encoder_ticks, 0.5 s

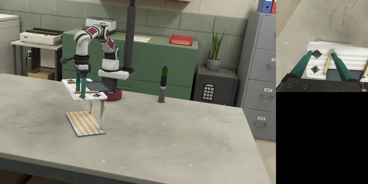R joints -1 54 41 -32 103 -157, 541 12 205, -1 -1 -100, -80 -60 1, 72. Camera 1778 473 669, -94 -15 -32, -19 98 9
2033,2661,2518,1682,3215,258,72

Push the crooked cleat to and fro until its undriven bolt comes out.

2031,2670,2501,1677,3226,260,55
